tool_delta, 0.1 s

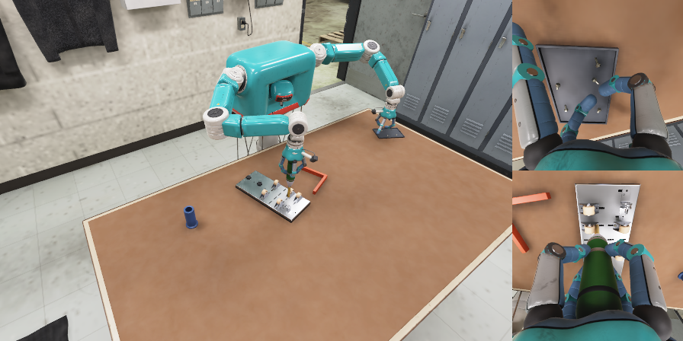R 137 732 861, -3 100 -1, -100 -3 -7, 28, tips 0 -21 122, 22 0 122, 0 20 123, -19 0 122. L 724 869 1406, -1 100 0, -79 0 61, 9, tips 0 11 111, 95 0 110, 0 -11 111, -96 0 108. Base. Camera 895, 0 65 76, 100 0 0

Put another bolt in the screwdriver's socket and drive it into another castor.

R500501506500500500485t500531479i457494462m501459465r540494466 L500500500500500500499t500500500i502500498m500500500r500500500 B500500500
